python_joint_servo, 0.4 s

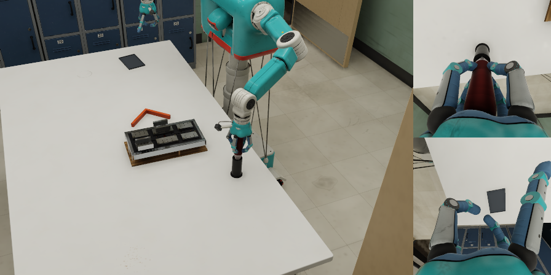R joints 80 73 -69 124 -82 87 -59, 379 -258 253, 0 0 -100, 60 -80 0, 13, tips 0 -13 111, 94 0 110, 0 13 111, -92 0 112. L joints 54 92 -79 71 -72 64 -73, 395 666 131, 4 1 -100, 50 -87 1, 26, tips 0 20 122, 19 0 122, 0 -19 122, -18 0 122. Torso joints 459. Base. Camera 1141 1816 1233, -37 -70 -61, -89 46 1
right.servo_j([1.393, 1.266, -1.202, 2.157, -1.437, 1.525, -1.025])
right.gripper.move(0.013)
right.move_thumb(0.000, -0.013, 0.111)
right.move_index(0.094, 0.000, 0.110)
right.move_middle(0.000, 0.013, 0.111)
right.move_ring(-0.092, 0.000, 0.112)
left.servo_j([0.946, 1.613, -1.383, 1.242, -1.249, 1.112, -1.269])
left.gripper.move(0.026)
left.move_thumb(0.000, 0.020, 0.122)
left.move_index(0.019, 0.000, 0.122)
left.move_middle(0.000, -0.019, 0.122)
left.move_ring(-0.018, 0.000, 0.122)
torso.move(0.459)
base.move(0.000, 0.000, 0.000)

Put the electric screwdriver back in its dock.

right.servo_j([1.394, 1.266, -1.202, 2.158, -1.437, 1.525, -1.024])
right.move_thumb(0.000, -0.014, 0.111)
right.move_index(0.098, 0.000, 0.107)
right.move_middle(0.000, 0.014, 0.111)
right.move_ring(-0.095, 0.000, 0.109)
left.servo_j([0.935, 1.605, -1.385, 1.235, -1.247, 1.100, -1.273])
left.gripper.move(0.011)
left.move_thumb(0.001, -0.007, 0.103)
left.move_index(-0.020, -0.002, 0.087)
left.move_middle(0.005, 0.020, 0.089)
left.move_ring(0.014, -0.002, 0.099)
